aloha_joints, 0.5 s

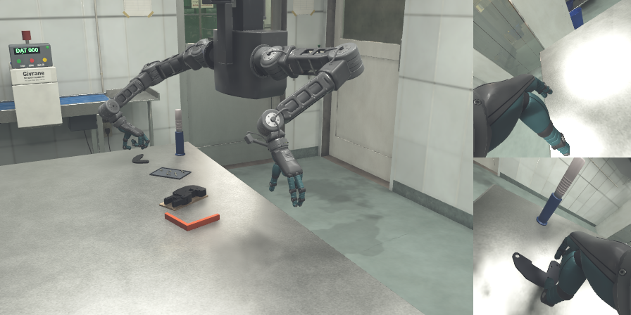R joints 43 65 -66 96 102 -90 -120, 370 -343 50, 0 -1 -100, -82 58 -1, 27, tips 16 18 107, 16 76 108, 7 44 74, -10 40 66. L joints 43 101 -69 107 56 -71 111, 355 648 138, 0 -8 -100, -2 -100 8, 96, tips 15 12 123, 23 -105 124, 6 -107 125, -10 -41 66. Torso joints 356. Base. Camera 1299 1691 700, -57 -77 -30, -80 60 -1
[0.746, 1.765, -1.213, 1.876, 0.976, -1.232, 1.938, 1.00, 0.015, 0.012, 0.123, 0.023, -0.105, 0.124, 0.006, -0.107, 0.125, -0.010, -0.041, 0.066, 0.754, 1.134, -1.152, 1.674, 1.780, -1.574, -2.088, 0.29, 0.016, 0.018, 0.107, 0.016, 0.076, 0.108, 0.007, 0.044, 0.074, -0.010, 0.040, 0.066, 0.356, 0.000, 0.000, 0.000]

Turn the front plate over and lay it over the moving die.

[0.746, 1.765, -1.212, 1.875, 0.976, -1.232, 1.937, 1.00, 0.015, 0.012, 0.123, 0.023, -0.106, 0.125, 0.006, -0.106, 0.125, -0.010, -0.041, 0.066, 0.679, 1.130, -1.170, 1.581, 1.756, -1.510, -2.209, 0.28, 0.016, 0.017, 0.107, 0.016, 0.076, 0.108, 0.007, 0.044, 0.074, -0.010, 0.040, 0.066, 0.356, 0.000, 0.000, 0.000]
